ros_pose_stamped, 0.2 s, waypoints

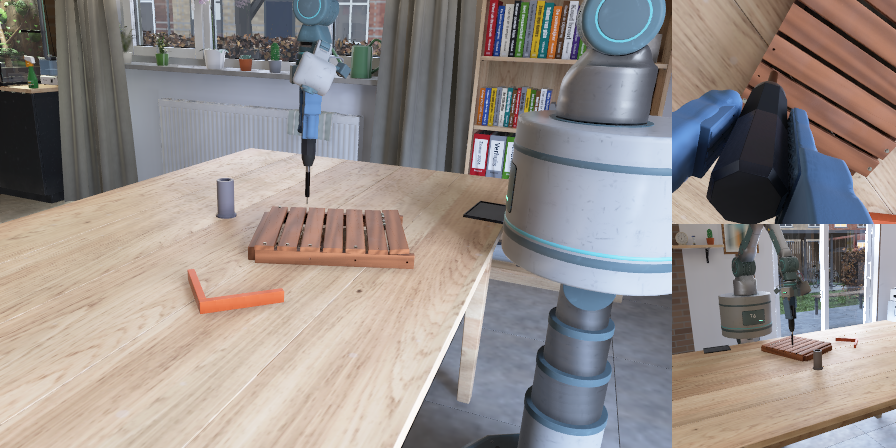R 583 59 211, 2 3 -100, -60 80 1, 29. Base. Camera 65 1122 405, 37 -87 -32, -92 -40 3
pose: {position: {x: 0.5830, y: 0.0590, z: 0.2105}, orientation: {x: -0.316, y: 0.948, z: 0.011, w: 0.017}}
gripper: {position: 0.0290}
base: {forward: 0.0000, left: 0.0000, turn_left: 0.000}

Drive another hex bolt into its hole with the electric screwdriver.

pose: {position: {x: 0.6097, y: 0.0545, z: 0.2068}, orientation: {x: -0.313, y: 0.949, z: 0.005, w: 0.022}}
gripper: {position: 0.0000}
base: {forward: 0.0000, left: -0.0008, turn_left: 0.000}
